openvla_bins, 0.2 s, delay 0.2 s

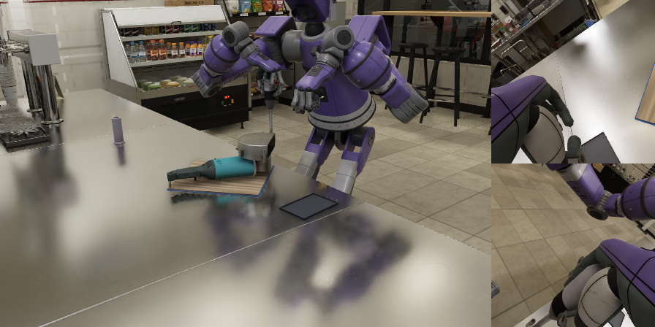R 84 -240 1527, 8 93 37, 90 9 -42, 29, tips 15 22 125, 24 66 125, 6 66 126, -10 43 55. L 172 -139 1277, 2 94 35, 76 -24 60, 7, tips 17 -31 107, 18 -63 108, 6 -43 74, -10 -40 66. Base. Camera 572, -2 -94 -34

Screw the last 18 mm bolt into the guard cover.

128 129 128 128 128 128 38 128 128 128 128 128 128 128 128 128 128 128 128 128 128 128 128 128 128 19 128 128 128 128 128 128 128 128 128 128 128 128 128 128 128
